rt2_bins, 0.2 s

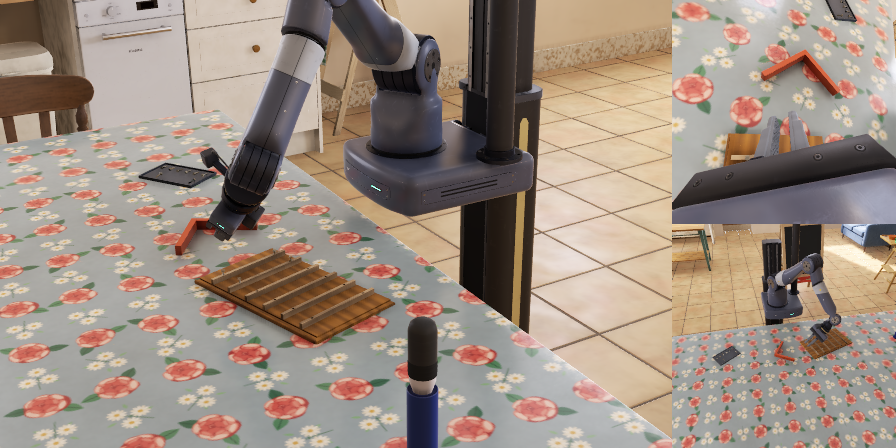R 495 114 78, 3 -69 -72, -77 -48 43, 16. Base. Camera 1001 1652 773, -39 -83 -40, -90 44 -3

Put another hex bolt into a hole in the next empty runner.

0 124 92 129 126 162 140 218 128 128 128
